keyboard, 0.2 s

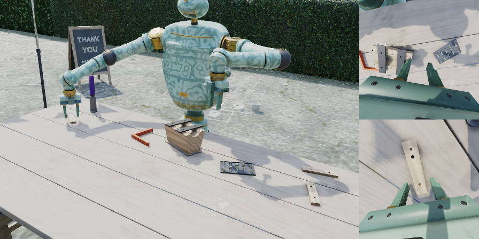R -581 657 1626, 0 100 0, 90 0 43, 54. L 176 456 1311, 0 100 0, 59 0 -81, 40. Base. Camera 692, 2 38 93, 100 -4 0

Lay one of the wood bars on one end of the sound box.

R> f11
